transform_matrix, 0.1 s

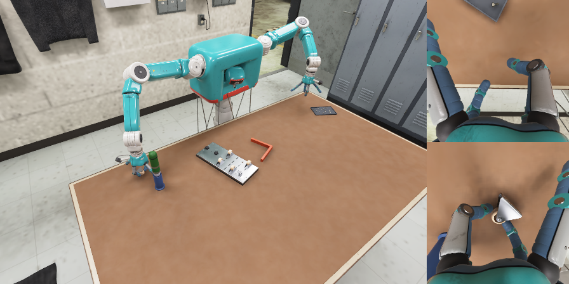R 218 -722 17, -1 0 -100, -39 92 0, 25, tips 0 -20 124, 97 0 108, 0 19 123, -96 0 109. L 316 467 91, 1 0 -100, 66 -75 1, 42, tips 0 28 124, 96 0 108, 0 -28 123, -92 0 112. Base. Camera 1071 -954 895, -60 48 -65, 63 78 0
right matrix: -0.921 -0.388 -0.005 0.218 -0.388 0.922 -0.003 -0.722 0.006 0.000 -1.000 0.017; gripper: 0.025; thumb: 0.000 -0.020 0.124; index: 0.097 0.000 0.108; middle: 0.000 0.019 0.123; ring: -0.096 0.000 0.109
left matrix: 0.755 0.656 0.013 0.316 0.656 -0.755 -0.004 0.467 0.007 0.012 -1.000 0.091; gripper: 0.042; thumb: 0.000 0.028 0.124; index: 0.096 0.000 0.108; middle: 0.000 -0.028 0.123; ring: -0.092 0.000 0.112
base: 0.000 0.000 0.000

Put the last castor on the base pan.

right gripper: 0.005; thumb: 0.000 -0.014 0.124; index: 0.096 0.000 0.108; middle: 0.000 0.014 0.123; ring: -0.097 0.000 0.108
left matrix: 0.755 0.656 0.013 0.316 0.656 -0.755 -0.004 0.467 0.007 0.011 -1.000 0.091; ring: -0.096 0.000 0.108
base: 0.000 0.000 -0.001
